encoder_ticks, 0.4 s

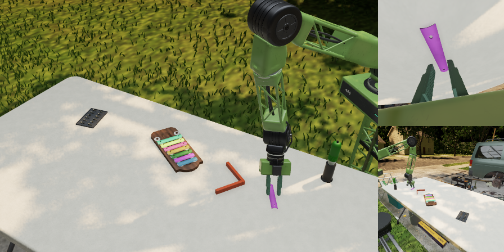R joints -10 62 135 140 36 -26, 623 193 20, 12 40 -91, -96 29 0, 29. Torso joints 791. Base. Camera 1236 1125 1123, -23 -78 -59, -96 27 1
1931,2754,3584,3643,2453,1748,29,791,0,0,2048

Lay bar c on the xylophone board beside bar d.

1931,2761,3581,3646,2457,1745,30,791,0,0,2048
